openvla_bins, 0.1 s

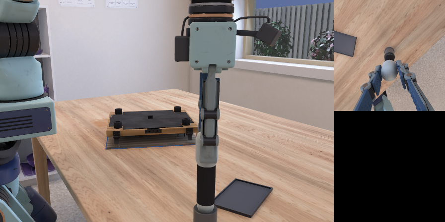R 63 51 508, 0 97 24, -4 24 -97, 35. Base. Camera 375, -1 -97 -24

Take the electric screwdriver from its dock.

128 128 128 128 128 128 47 128 128 128
